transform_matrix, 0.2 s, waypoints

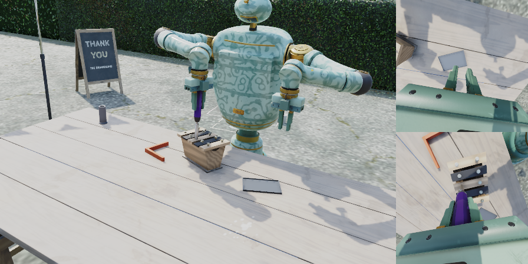R 487 -33 267, 0 0 -100, -93 37 0, 28. L 418 311 239, 0 0 -100, 1 100 0, 20. Base. Camera 1628 649 692, -80 -47 -38, -52 85 4
right matrix: -0.371 -0.929 -0.005 0.487 -0.929 0.371 -0.004 -0.033 0.006 0.003 -1.000 0.267; gripper: 0.028
left matrix: -1.000 0.009 -0.004 0.418 0.009 1.000 0.003 0.311 0.004 0.003 -1.000 0.239; gripper: 0.020
base: 0.000 0.000 0.000

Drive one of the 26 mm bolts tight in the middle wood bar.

right matrix: -0.371 -0.929 -0.005 0.488 -0.929 0.371 -0.004 -0.033 0.006 0.003 -1.000 0.262; gripper: 0.000
left matrix: -1.000 0.009 -0.004 0.418 0.009 1.000 0.004 0.311 0.004 0.004 -1.000 0.239
